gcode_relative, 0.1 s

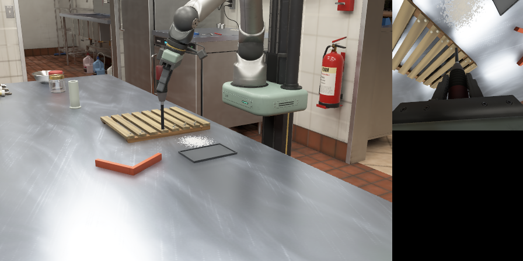R 578 275 173, 28 -21 -94, 62 78 1, 35. Base. Camera 1147 1540 455, -46 -84 -30, -88 48 0

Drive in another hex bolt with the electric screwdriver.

G91 G1 X0.0 Y0.0 Z0.0 A0.0 B0.0 C0.0 S25.3
